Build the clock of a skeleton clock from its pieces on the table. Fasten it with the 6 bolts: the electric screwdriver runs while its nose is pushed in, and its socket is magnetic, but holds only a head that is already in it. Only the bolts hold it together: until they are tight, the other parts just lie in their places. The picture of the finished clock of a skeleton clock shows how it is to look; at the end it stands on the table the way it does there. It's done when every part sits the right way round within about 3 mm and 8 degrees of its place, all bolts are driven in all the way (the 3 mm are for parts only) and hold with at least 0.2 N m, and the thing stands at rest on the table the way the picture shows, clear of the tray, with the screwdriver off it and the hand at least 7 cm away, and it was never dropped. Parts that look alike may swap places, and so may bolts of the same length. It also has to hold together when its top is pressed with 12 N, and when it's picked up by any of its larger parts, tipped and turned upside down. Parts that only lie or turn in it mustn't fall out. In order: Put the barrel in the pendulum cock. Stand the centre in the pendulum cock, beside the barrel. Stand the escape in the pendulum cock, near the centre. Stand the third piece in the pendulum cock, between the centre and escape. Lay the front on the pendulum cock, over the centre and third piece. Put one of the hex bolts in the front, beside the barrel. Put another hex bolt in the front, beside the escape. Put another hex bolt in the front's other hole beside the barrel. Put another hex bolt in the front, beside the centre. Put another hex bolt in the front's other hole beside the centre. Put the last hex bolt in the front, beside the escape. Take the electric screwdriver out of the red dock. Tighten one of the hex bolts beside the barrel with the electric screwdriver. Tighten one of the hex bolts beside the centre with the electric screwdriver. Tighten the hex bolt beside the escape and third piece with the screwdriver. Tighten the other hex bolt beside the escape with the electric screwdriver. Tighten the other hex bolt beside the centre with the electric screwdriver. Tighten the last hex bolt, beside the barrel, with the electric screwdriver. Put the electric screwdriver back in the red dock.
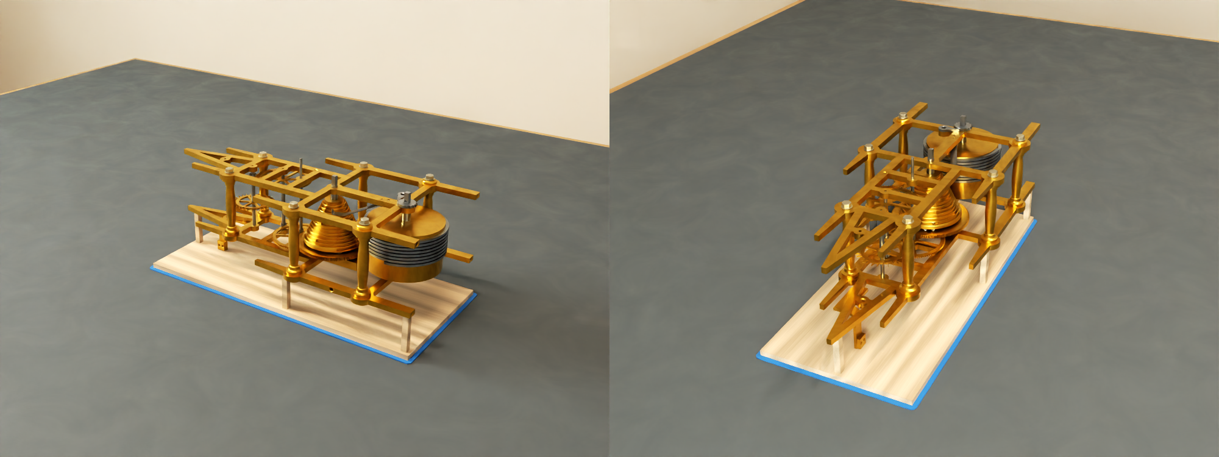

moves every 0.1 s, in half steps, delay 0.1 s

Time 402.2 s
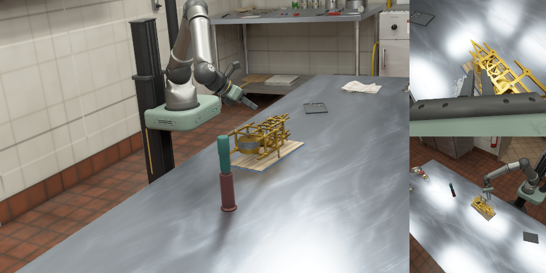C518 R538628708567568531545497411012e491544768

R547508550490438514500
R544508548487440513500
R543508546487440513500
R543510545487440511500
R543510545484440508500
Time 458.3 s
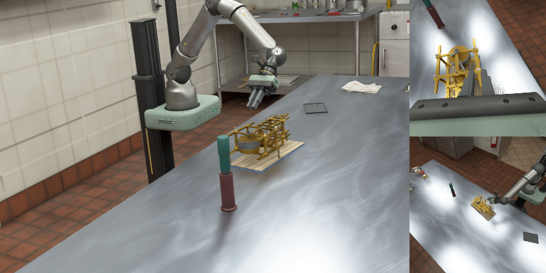C518 R534627704451564442429509570012e511539794

R546512579485520474500
R553512586484524472500
R555510587481528470500
R560512587481530469500
R558516588479532465500
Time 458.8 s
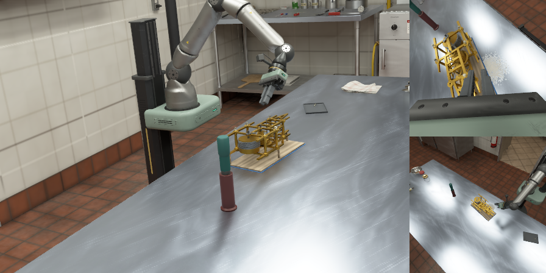C518 R548630727455568441453538580012e515537805

R556520589479536463500
R555524587479538463500
R555526587478538461500
R553526587478540459500
R556526589478542459500
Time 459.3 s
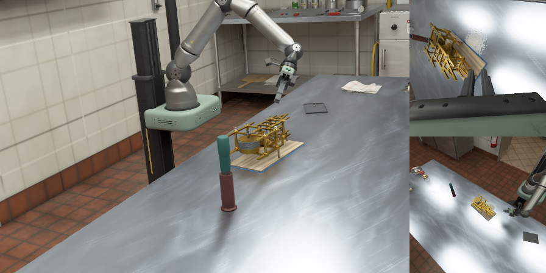C518 R565637754460571442507565575012e522540817

R555526587479542458500
R553526586479542458500
R551524586479542458500
R553526587480544460500
R554524585480544460500
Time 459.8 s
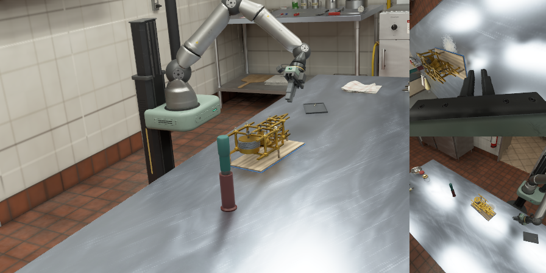C518 R580644778465574443559565548012e529546830

R554524585479542458500
R553524586482542460500
R553524586485542461500
R554524585485540461500
R553522587485538463500
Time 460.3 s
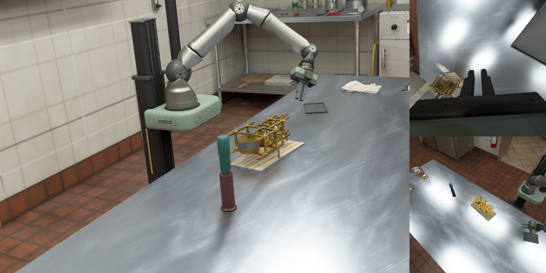C518 R593650799470577443589544512012e536556844

R554524589486538465500
R554524589486538467500
R555524587488534466500
R553524581489532468500
R549522574493530473500
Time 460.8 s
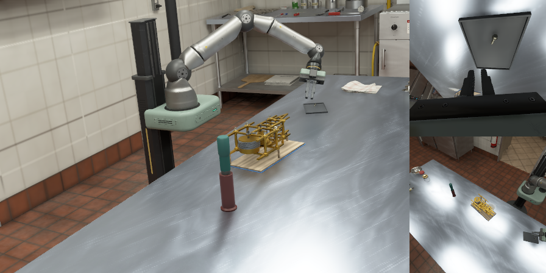C518 R609657825476579443596510473012e541571857

R540520562495524479500
R527514542495516485500
R517508524497508491500
R510504509
hold
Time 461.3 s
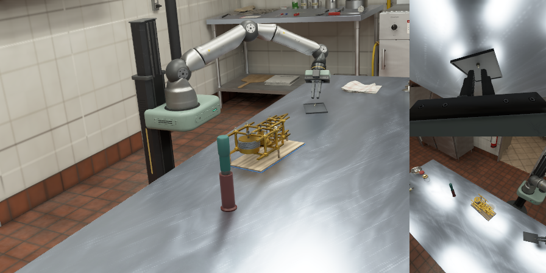C518 R615660834478579444593500463012e544580861

R500500500500500500500
hold
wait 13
R499506496
R497514491
R495522485
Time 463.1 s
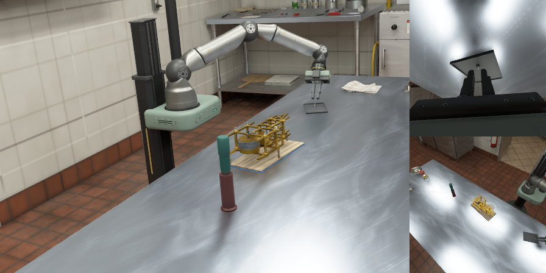C518 R614662832478579444593500463012e544580860

R494526481
R494522483
R497512491
R499506496
R499504498
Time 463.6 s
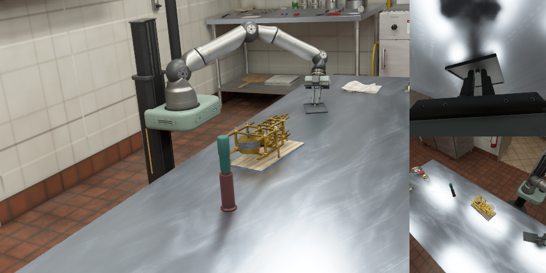C518 R613666829478579444593500463012e545581860

hold
hold
R502498499500502500497
R502500499500502500497
R500500500500500500497
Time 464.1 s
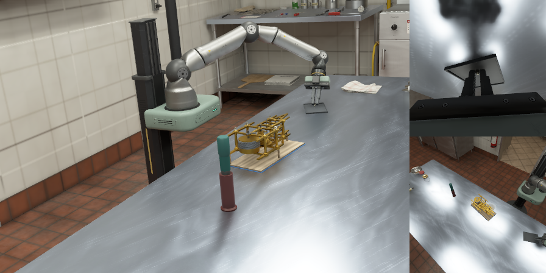C518 R613666829477579444593500462009e545581860

hold
hold
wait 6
R500496500
R500490500
R500476500
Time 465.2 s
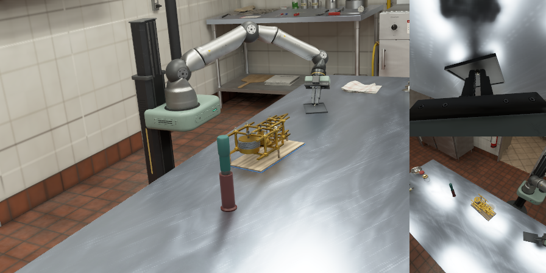C518 R613665829477579444593500462008e545580860

R499462498
R499458498
R500468500
R500482500
R500494500
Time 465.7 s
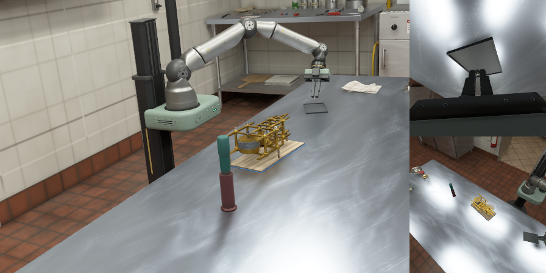C518 R613656829477580444593500462008e543576859

R500498500
hold
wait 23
R498500494502500499500
R495496485503500497500
R487492468509502495500
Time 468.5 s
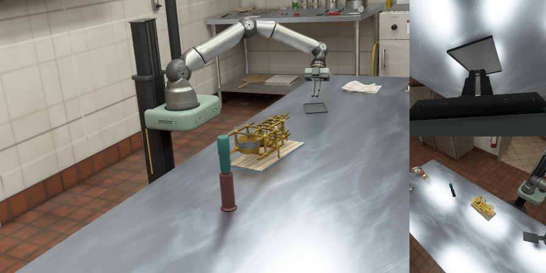C518 R613656828478580444593500462008e542574858

R477488451514504493500
R467484433520504489500
R463480422521506488500
R463480417523506488500
R467482416525506487500
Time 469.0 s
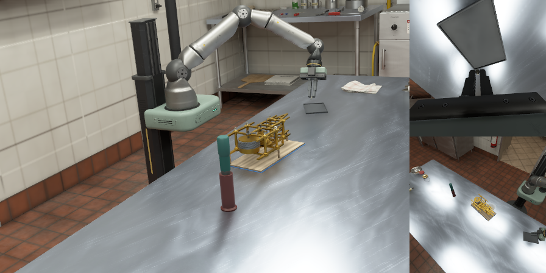C518 R605652811483589459591498458008e535556846

R465480415525506487500
R464482413523506488500
R465480415523506488500
R465478417525506487500
R465478415525506487500
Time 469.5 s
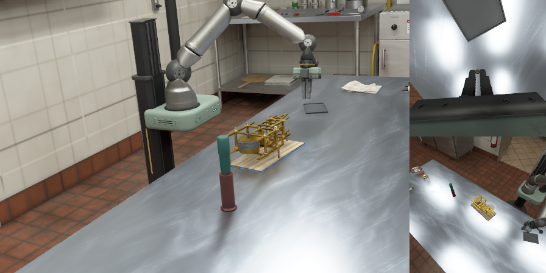C518 R596647788493598481588497453008e526543825

R464480413525506487500
R464480413525506487500
R464478413523506488500
R463478416523506486500
R463480416523506486500
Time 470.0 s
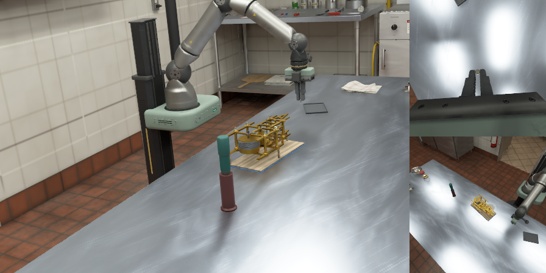C518 R586641764505600504585498447008e517539805

R464480413523506486500
R468482412522506484500
R466480412524506483500
R465478415524506483500
R465478415522506484500
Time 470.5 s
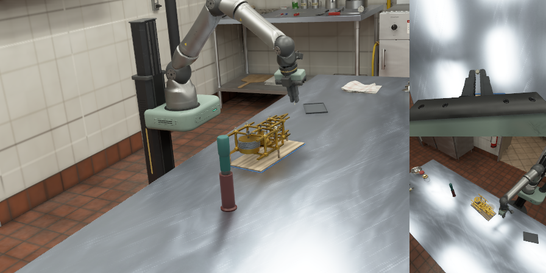C518 R576635741520595525582498442008e510542786

R466478412522506484500
R465480410522506484500
R464484407522506484500
R463490409521506482500
R463498411521506482500
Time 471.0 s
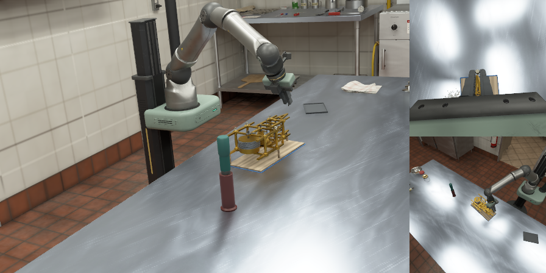C518 R566630716536584542578498437008e503554765

R468508426520506485500
R479522444515504488500
R486526467508504493500
R493526486503502497500
R497516499
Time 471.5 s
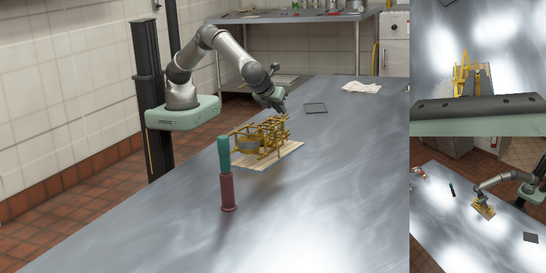C518 R559634700546573551575498434008e499569751

hold
R501502502
hold
hold
hold
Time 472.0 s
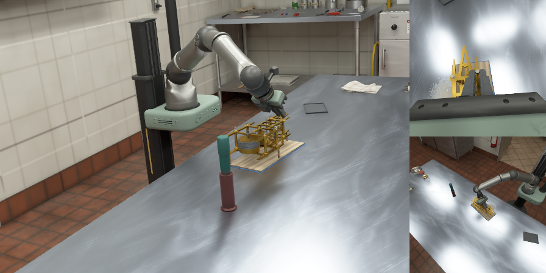C518 R560635700546573551575498434008e499569751

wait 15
R500502500
R500504500
R500506500
R500506500
R498504501
R498504501
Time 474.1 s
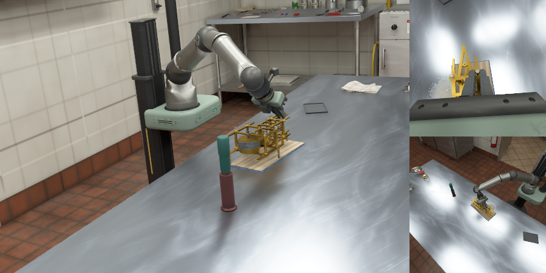C518 R559637700546573551575498434008e499569751

R500504500
hold
R500502500
R500502500
R500504500
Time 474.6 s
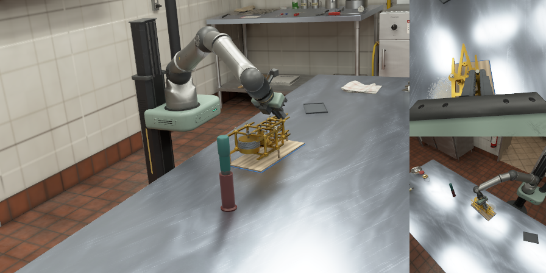C518 R559638701546573551575498434008e499569751

hold
hold
R500500500
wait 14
R500502500
R498504501
R498504501
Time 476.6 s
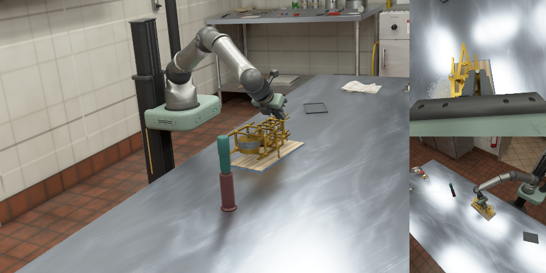C518 R559638701546573551575498434008e499570751

R498504501
R500506500
hold
R500504500
R500504500500500500500
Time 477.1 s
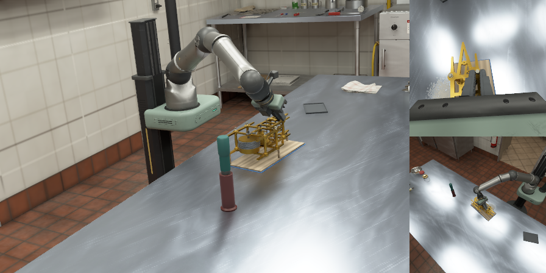C518 R559639701546573551575498434008e499570751

hold
hold
hold
R500504500500500500500
hold
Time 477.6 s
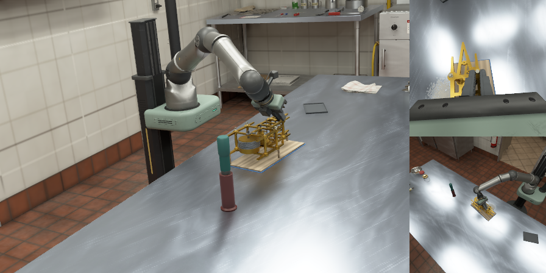C518 R559639701547572551575498434008e499570751

R500504500500500500507
hold
hold
hold
hold
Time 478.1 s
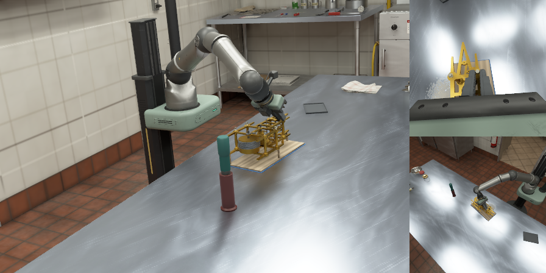C518 R559639701547572551575498434013e499570751

hold
R500498500
R499492496
R495484491
R490474489
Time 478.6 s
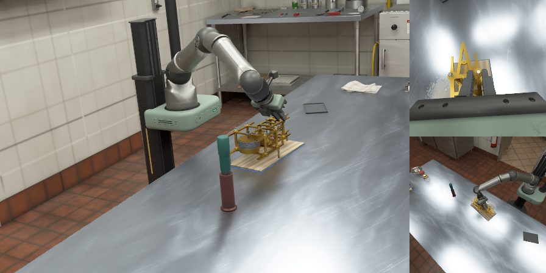C518 R558637699547572551575498434015e498570750

R489462491
R491454492
R496456495
R499470496
R499482498
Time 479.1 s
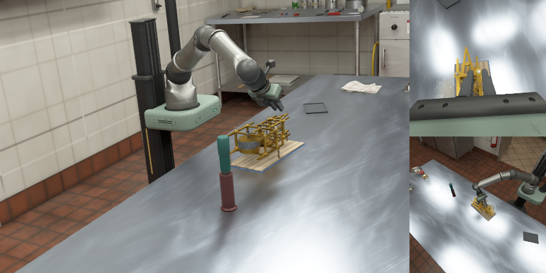C518 R557627698547572551575498434015e497568751

hold
hold
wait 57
R500498500
R500490500
R500480500
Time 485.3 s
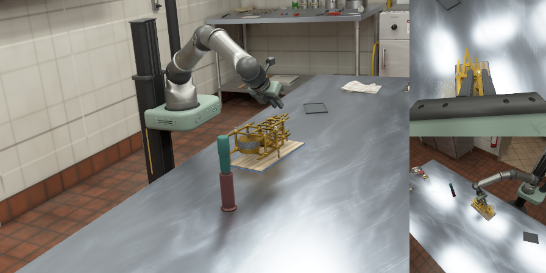C518 R557626698547572551575498434015e496568751

R502460499
R501444497
R502436499
R502440499
R501456502
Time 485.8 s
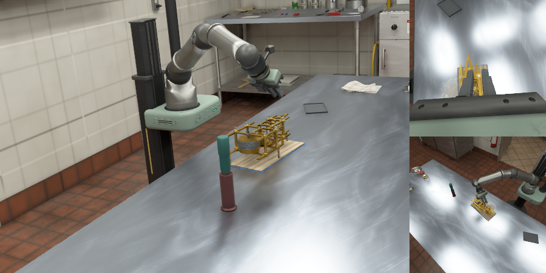C518 R557613698547572551575498434015e496566751

R498472501
R498486501
hold
hold
hold
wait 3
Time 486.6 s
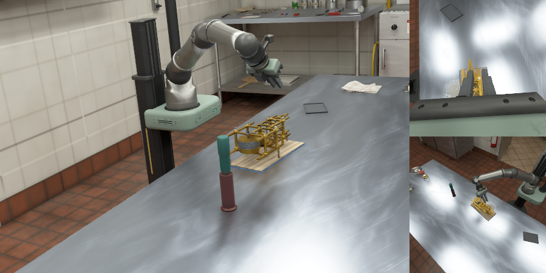C518 R557608698547572551575498434015e495566752

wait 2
B500499500
B500494500
B500486500
B500477500
B499469500
B499461500
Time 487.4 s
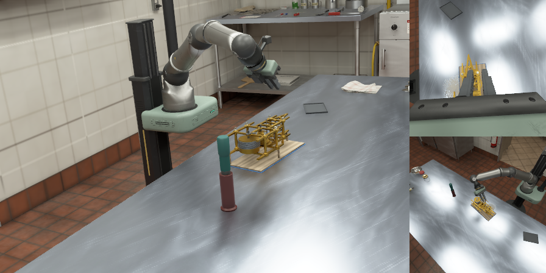C518 R551608688547572551575498434015e490566744

B500454500
B500448500
R500500500 B500442500
B499438500
B499435500
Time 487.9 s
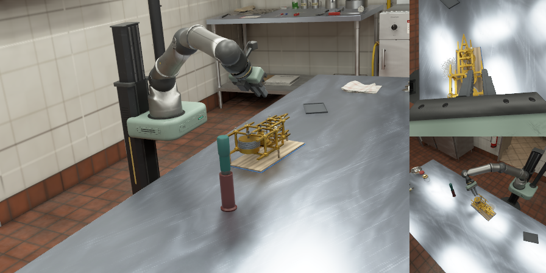C518 R537608665547572551575498434015e475566718

B500432500
B500431500
B499431500
B499432500
B500434500
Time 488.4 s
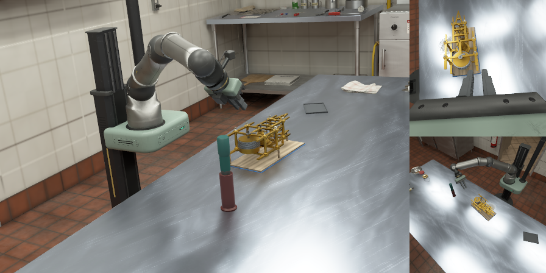C518 R517608632547572551575498434015e456566686

B500437500
B499441500
B499447500
B500453500
B500459500
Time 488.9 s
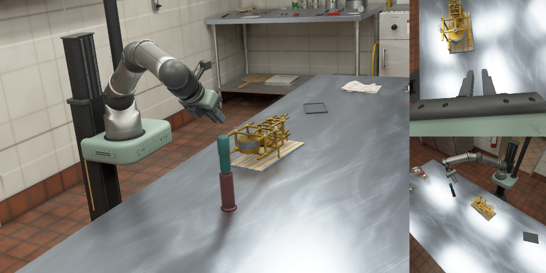C518 R500608603547572551575498434015e440566659

B500467500
B500475500
B500484501
B500492500
hold
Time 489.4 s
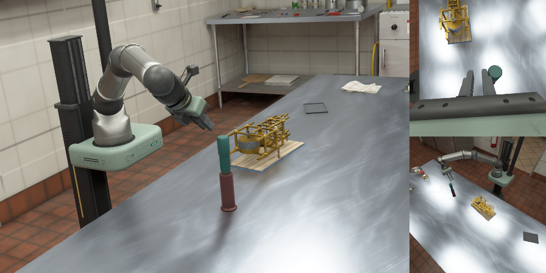C518 R495608595547572551575498434015e434566649

hold
hold
hold
hold
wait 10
R500500500500500500540
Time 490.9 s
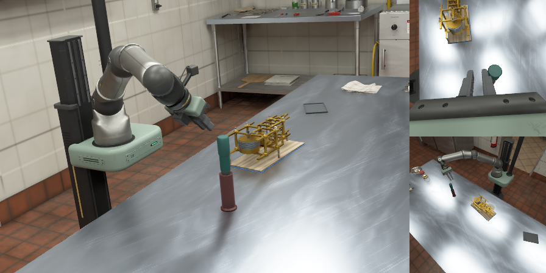C518 R495608595547572551575498434015e434566649

R502498499498502501540
R506496498497508503536
R511496496492516509500
R518496496488522515500
R521498495484530520500
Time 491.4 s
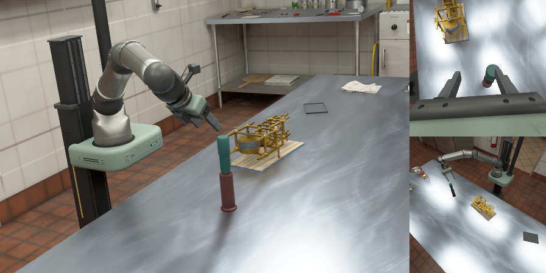C518 R497607594547576544569498428066e435561653

R526500491482538523500
R528500488482542527500
R528502488483544531500
R525506492486538528500
R520510495491532522500
